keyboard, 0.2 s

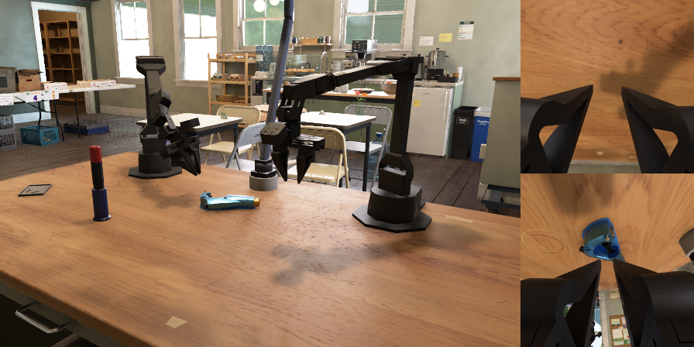R -196 347 1304, 58 75 -31, 53 -6 85, 14. L 76 281 993, 0 100 0, 84 0 -54, 34. Camera 450, 0 26 96, 100 0 0

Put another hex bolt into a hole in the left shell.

R> a15 r4 w4 i3 e5 l1
